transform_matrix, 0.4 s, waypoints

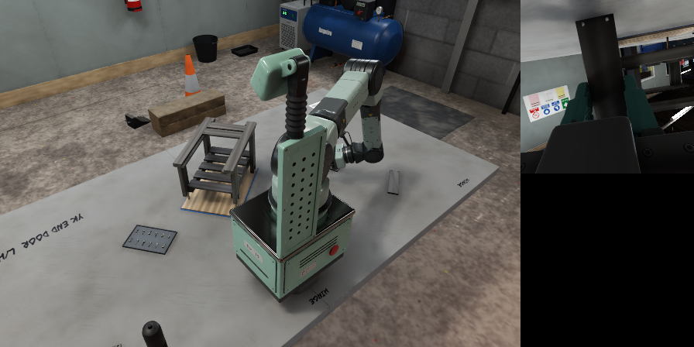R 265 -357 838, 72 61 -34, -65 76 0, 37. Camera -491 473 1644, 63 -48 -61, -62 -79 -2
matrix: -0.262 -0.646 0.717 0.265 -0.224 0.764 0.606 -0.357 -0.939 -0.002 -0.345 0.838; gripper: 0.037

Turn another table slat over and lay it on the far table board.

matrix: -0.262 -0.646 0.717 0.266 -0.225 0.763 0.606 -0.357 -0.938 -0.002 -0.345 0.846; gripper: 0.027
